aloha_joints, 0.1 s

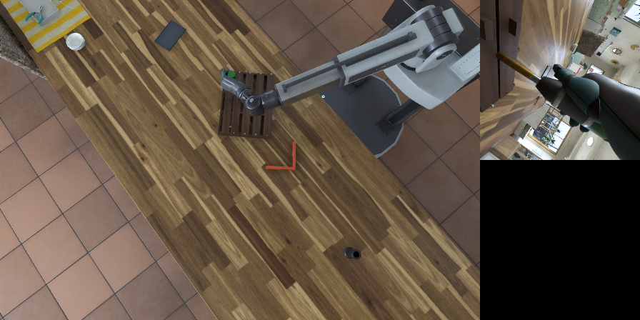R joints 20 77 215 -77 -71 13, 644 -438 163, -64 -72 -26, 76 -63 -12, 0, tips 65 96 78, 21 43 87, 5 34 82, -11 34 77, -28 41 73. Torso joints 663. Base. Camera 1005 122 1434, -11 -17 -98, -79 61 -2
[0.342, 1.337, 0.215, -1.350, -1.238, 0.221, 0.00, 0.065, 0.096, 0.078, 0.021, 0.043, 0.087, 0.005, 0.034, 0.082, -0.011, 0.034, 0.077, -0.028, 0.041, 0.073, 0.663, 0.000, 0.000, 0.000]

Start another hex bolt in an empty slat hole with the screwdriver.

[0.343, 1.341, 0.214, -1.345, -1.237, 0.218, 0.00, 0.065, 0.095, 0.079, 0.021, 0.040, 0.081, 0.005, 0.034, 0.074, -0.011, 0.034, 0.072, -0.027, 0.041, 0.072, 0.663, 0.000, 0.000, 0.000]
